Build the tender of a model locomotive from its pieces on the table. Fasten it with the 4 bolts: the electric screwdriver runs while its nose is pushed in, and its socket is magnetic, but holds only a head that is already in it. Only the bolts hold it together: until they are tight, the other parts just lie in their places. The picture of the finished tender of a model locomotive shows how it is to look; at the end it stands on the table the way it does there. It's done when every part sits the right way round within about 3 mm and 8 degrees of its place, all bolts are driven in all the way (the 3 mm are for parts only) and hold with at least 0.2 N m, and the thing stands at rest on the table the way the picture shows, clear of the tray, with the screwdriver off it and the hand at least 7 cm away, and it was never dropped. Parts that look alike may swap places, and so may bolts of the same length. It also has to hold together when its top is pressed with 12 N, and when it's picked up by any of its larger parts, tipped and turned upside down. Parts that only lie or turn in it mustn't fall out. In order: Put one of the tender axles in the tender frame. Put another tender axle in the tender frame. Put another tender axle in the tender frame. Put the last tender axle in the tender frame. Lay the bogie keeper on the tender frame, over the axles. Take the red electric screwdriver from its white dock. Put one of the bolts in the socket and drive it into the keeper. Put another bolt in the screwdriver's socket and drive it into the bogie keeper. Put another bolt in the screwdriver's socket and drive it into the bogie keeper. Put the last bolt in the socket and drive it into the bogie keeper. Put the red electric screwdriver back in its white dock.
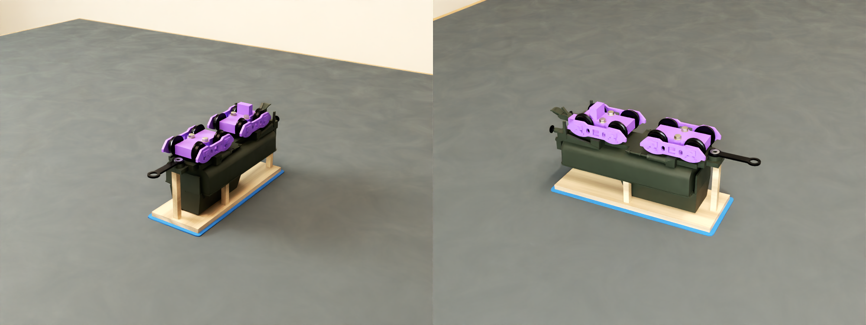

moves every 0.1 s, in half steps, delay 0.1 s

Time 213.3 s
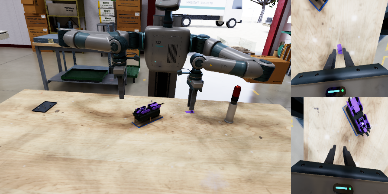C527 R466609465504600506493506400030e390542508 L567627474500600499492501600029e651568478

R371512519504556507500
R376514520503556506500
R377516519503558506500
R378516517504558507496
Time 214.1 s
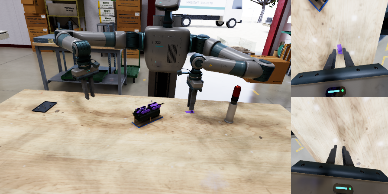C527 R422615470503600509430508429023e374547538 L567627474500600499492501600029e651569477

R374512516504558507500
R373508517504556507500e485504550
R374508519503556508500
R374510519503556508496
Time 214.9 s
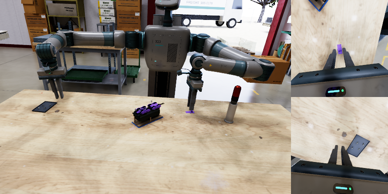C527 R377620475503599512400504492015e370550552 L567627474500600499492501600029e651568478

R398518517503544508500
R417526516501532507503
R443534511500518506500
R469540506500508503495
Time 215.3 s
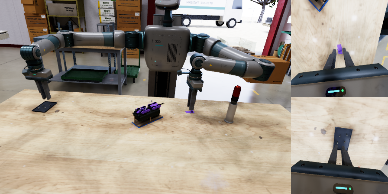C527 R359625478503599513402501518018e370551553 L567627474500600499492501600029e651568478

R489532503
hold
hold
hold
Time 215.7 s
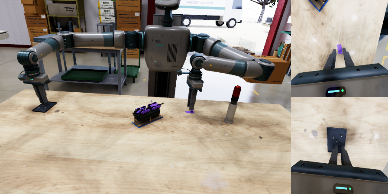C527 R356630478503599513402500519013e370552552 L567627474500600499492501600029e651568478

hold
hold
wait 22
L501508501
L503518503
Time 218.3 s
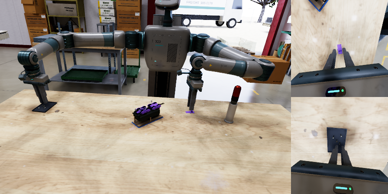C527 R356630478502599513402500519013e370552552 L567627474500600499492501600029e651568478

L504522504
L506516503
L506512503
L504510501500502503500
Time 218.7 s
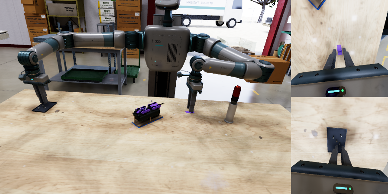C527 R356630478502599513402500519013e370552552 L568631474500600499492501600029e652570479

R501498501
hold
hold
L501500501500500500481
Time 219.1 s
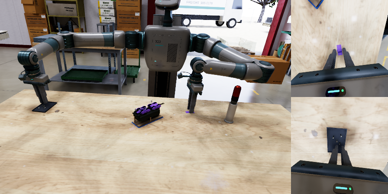C527 R356630478502599513402500519013e370552552 L568632474499600499493501600029e653571479

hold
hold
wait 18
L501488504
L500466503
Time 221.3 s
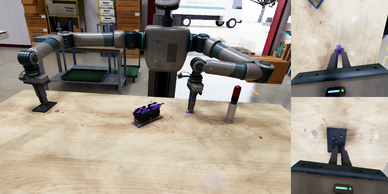C527 R356630478502599513402500519013e370552552 L568632474499600499493501600014e653571479

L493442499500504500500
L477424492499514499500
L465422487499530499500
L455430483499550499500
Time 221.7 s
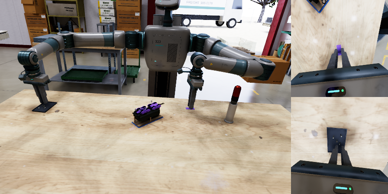C527 R357630478502599513402500519013e370552552 L566622474499600499498501600014e649564475

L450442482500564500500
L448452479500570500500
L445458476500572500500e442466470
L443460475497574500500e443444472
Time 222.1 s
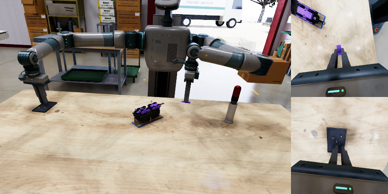C527 R356630478502599513402500519013e370552552 L557612470499600499535501594014e639558470

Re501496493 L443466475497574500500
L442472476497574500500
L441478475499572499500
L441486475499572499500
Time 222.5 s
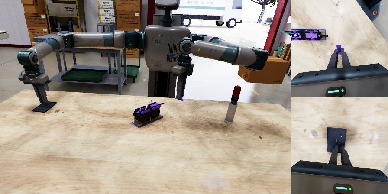C527 R356630478502599513402500519013e370551552 L546606465499600499573501569014e629550466

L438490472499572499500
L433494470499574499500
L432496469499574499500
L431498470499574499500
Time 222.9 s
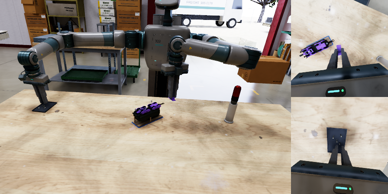C527 R356630478502599513402500519013e370551552 L535605459501600499595500531014e616550462

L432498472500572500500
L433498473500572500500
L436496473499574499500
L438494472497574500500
